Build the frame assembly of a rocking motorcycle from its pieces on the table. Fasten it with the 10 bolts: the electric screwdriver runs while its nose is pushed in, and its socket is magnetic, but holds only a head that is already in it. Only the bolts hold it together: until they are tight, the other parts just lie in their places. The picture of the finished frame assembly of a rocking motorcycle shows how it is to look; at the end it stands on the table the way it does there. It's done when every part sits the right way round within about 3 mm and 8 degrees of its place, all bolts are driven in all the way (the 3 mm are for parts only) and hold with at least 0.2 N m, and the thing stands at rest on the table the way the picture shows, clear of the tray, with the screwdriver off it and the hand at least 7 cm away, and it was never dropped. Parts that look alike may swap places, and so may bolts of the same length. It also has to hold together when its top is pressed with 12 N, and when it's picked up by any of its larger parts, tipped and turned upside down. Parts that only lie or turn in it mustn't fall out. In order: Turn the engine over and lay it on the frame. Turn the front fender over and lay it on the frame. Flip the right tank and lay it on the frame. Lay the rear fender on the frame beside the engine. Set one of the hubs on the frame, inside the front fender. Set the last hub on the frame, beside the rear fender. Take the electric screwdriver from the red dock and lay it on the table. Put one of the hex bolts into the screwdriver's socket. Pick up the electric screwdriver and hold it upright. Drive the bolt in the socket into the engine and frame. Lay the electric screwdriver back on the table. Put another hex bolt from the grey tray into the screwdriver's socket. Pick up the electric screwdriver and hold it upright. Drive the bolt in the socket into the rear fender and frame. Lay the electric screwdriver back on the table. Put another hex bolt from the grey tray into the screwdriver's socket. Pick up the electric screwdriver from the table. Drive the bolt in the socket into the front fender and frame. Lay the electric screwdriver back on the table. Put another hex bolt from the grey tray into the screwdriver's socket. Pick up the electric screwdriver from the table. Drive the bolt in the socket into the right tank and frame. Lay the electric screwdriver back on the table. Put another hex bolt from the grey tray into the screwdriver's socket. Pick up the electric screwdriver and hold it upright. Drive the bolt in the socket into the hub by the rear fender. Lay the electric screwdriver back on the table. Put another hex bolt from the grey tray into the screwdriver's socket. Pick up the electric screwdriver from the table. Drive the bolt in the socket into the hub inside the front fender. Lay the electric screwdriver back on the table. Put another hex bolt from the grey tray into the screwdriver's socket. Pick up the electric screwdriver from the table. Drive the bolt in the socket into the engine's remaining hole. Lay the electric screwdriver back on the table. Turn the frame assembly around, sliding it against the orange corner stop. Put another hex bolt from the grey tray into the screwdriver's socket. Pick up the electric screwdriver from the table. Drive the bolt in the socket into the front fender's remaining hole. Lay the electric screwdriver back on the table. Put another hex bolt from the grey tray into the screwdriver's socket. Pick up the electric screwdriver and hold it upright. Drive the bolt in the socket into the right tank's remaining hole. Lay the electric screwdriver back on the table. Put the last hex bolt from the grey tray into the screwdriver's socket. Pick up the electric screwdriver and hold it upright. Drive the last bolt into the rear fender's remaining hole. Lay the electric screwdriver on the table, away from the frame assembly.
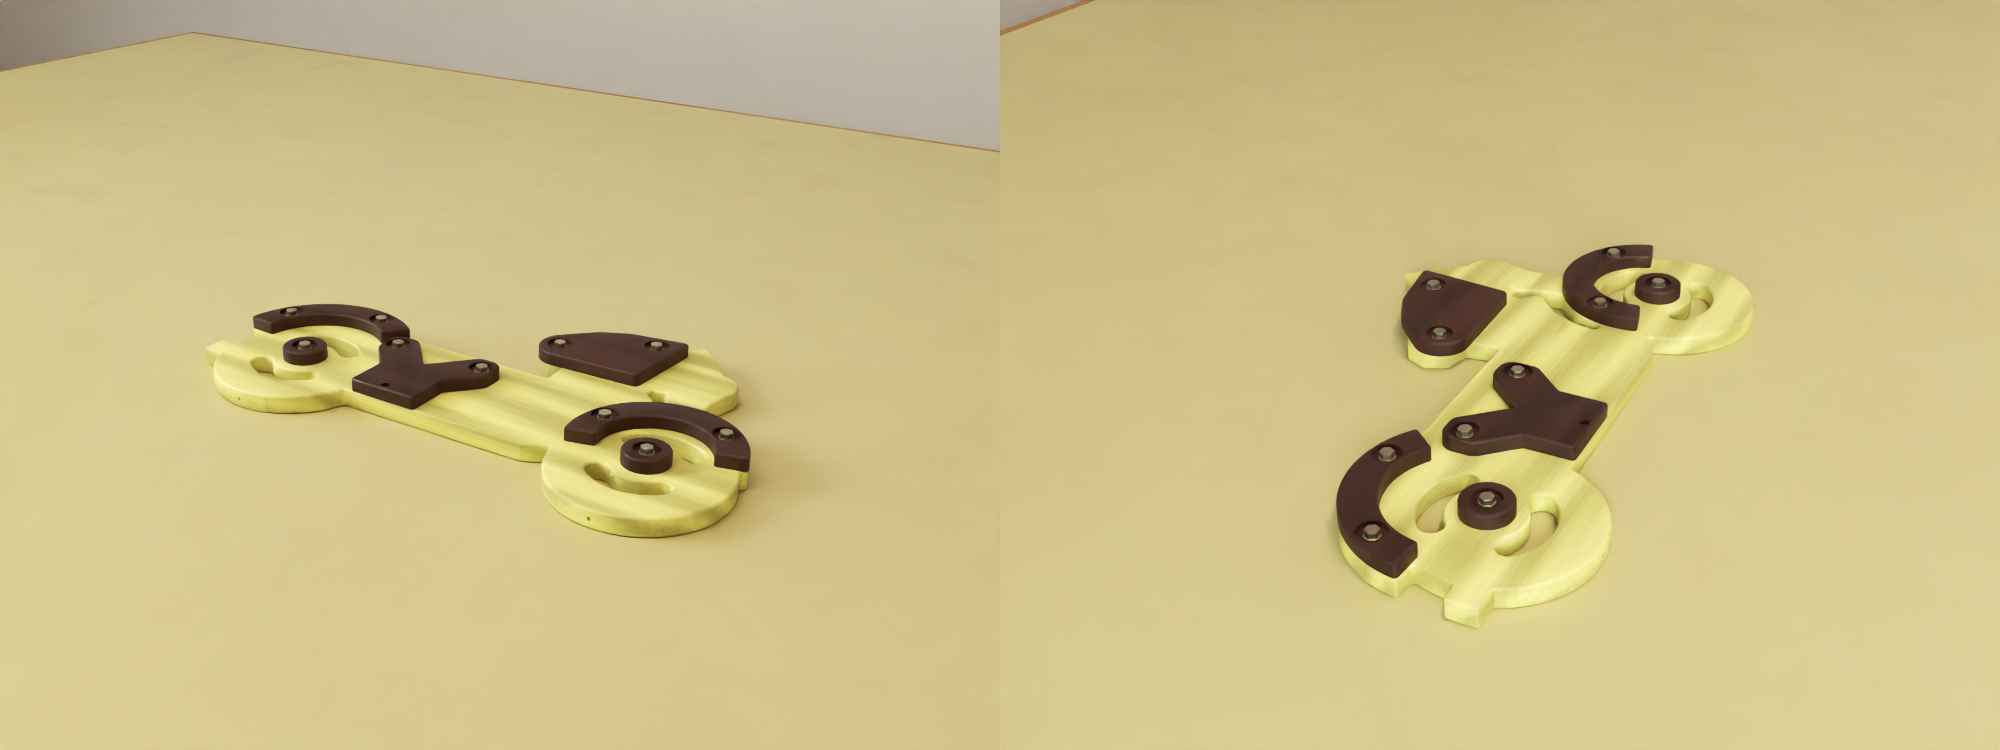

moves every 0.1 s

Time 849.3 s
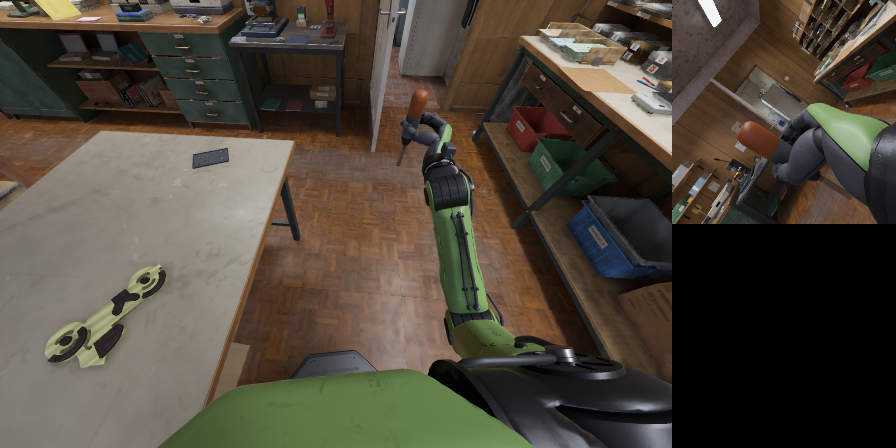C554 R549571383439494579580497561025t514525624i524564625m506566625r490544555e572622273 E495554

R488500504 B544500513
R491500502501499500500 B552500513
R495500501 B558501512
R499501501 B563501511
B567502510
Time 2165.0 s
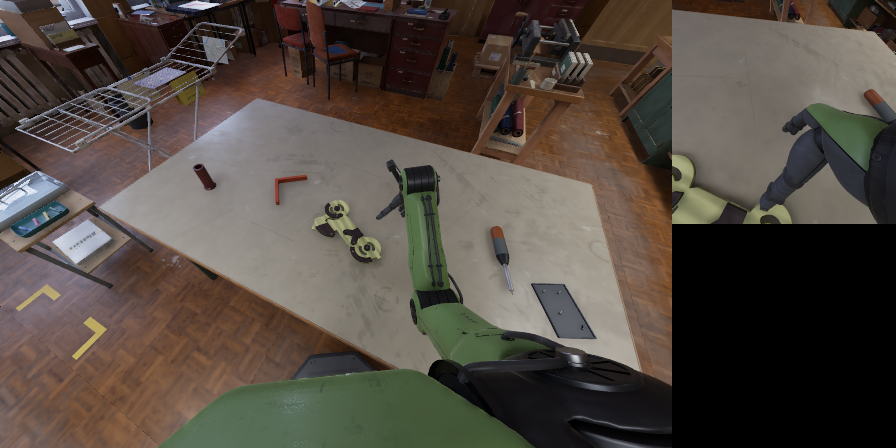C554 R548638364457590506581535548096t516488623i524601626m507606625r490540566e556621284 E495554

hold
hold
hold
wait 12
R504501499500501499500t499512501i500496499m500492500
R513503499499503498500t499517501i500491499m500487500
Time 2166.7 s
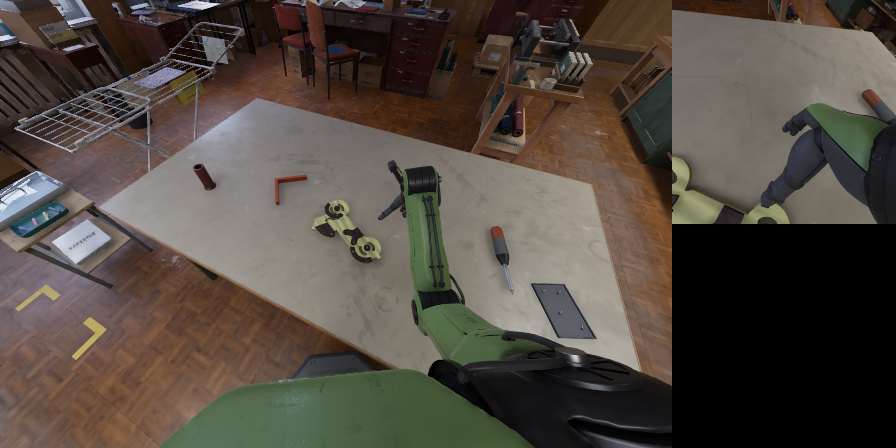C554 R550638364458591507582534547091t515494624i524599626m507602625r490540566e557621284 E495554

R525505498497505496500t500515501i500490500m500487501
R535507497496508495500t500513500i500489500m500487500
R543507496496510494500t500507500i500488500m500488500
R547507495496510493500t500506500i500491500m500494500
R549505494496510493500t500503500m500495500
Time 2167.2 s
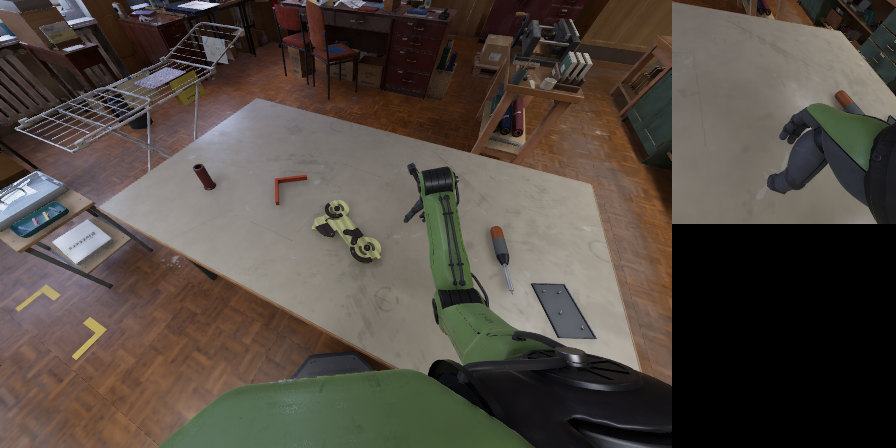C554 R568641363467594506590529533058t515510624i524582625m506584625r490540566e567619283 E495554

R550504493496511493500t500504500i500499500m500499500r500500499
R550503492496511493500t500508500i500498500m500497500r500500497
R549501490496511493500t500508500i500497500m500497500
R548500489497511493500t500498500i501500500m500499500r500500501
R548500487497511493500i500501500
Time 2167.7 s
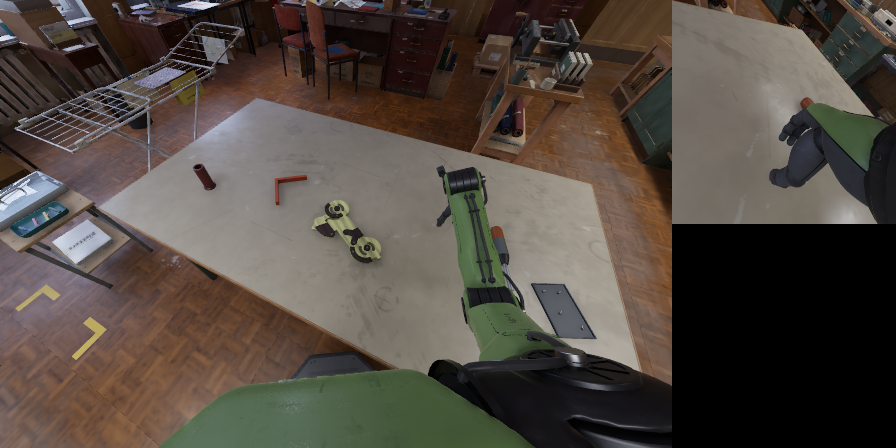C554 R593643359480598505597519513048t515518624i524580626m506581625r490540564e580614282 E495554

R548500486497511493500
R548499485497511493500
R547497485497511493500
R547496484498511493500
R546494484498511493500
